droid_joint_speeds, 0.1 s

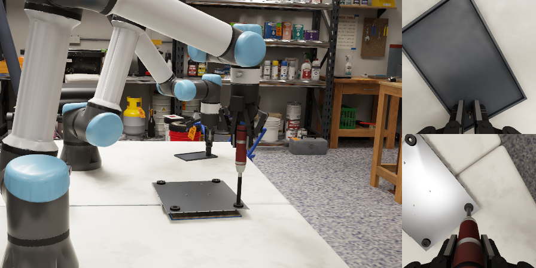R joints 21 11 98 110 90 -36, 528 -100 213, 1 1 -100, 83 -56 0, 32. L joints -32 18 120 138 90 -38, 546 564 30, -1 0 -100, 11 99 0, 11. Camera 232 -1391 485, 14 97 -19, 99 -13 4

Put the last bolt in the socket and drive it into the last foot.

[-0.01, 0.00, 0.02, 0.01, 0.00, -0.01, 0.74, 0.00, 0.00, 0.00, 0.00, 0.00, 0.00, 0.87]
